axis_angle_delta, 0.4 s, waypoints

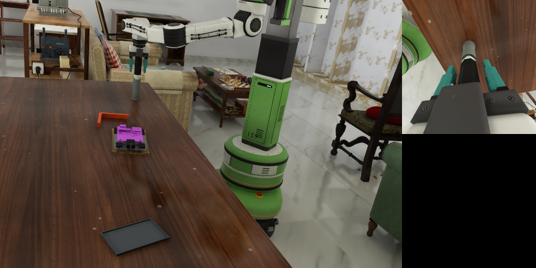R 529 -483 161, -1 0 -100, 73 -68 -1, 60. Base. Camera 2036 884 629, -79 -49 -36, -56 82 13

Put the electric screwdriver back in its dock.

position: 0.0 0.0 1.4
